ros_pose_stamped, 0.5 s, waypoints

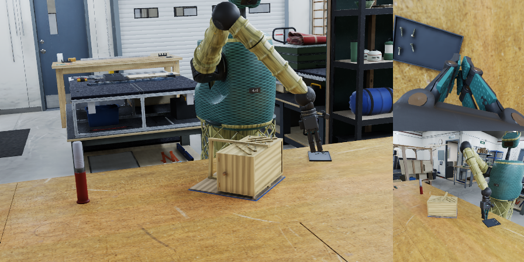R 611 116 65, 11 18 -98, 90 -44 2, 6. Base. Camera 2424 -894 626, -94 25 -22, 26 96 -5
pose: {position: {x: 0.6112, y: 0.1160, z: 0.0646}, orientation: {x: -0.843, y: -0.527, z: -0.095, w: 0.046}}
gripper: {position: 0.0060}
base: {forward: 0.0000, left: 0.0000, turn_left: 0.000}

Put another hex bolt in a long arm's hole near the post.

pose: {position: {x: 0.6719, y: -0.0394, z: 0.1784}, orientation: {x: -0.818, y: -0.472, z: -0.312, w: 0.108}}
gripper: {position: 0.0000}
base: {forward: 0.0000, left: 0.0000, turn_left: 0.001}
